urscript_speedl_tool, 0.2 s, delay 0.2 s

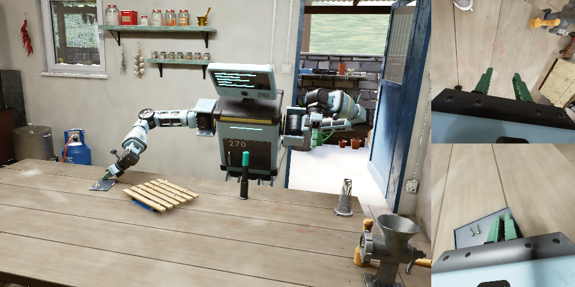R -577 667 1694, -74 64 21, 28 0 96, 8. L 422 363 1358, -10 91 -41, -22 -42 -88, 44. Base. Camera 691, 1 26 97, 100 -3 0

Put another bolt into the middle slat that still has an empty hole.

speedl(in_tool([0.012, -0.019, -0.095, 0.01, -0.21, 0.01]), a=5) # right
rq_move(255) # right
speedl(in_tool([0.000, 0.000, 0.000, 0.00, 0.00, 0.00]), a=5) # left
rq_move(154) # left
set_base([0.000, 0.000, 0.00])
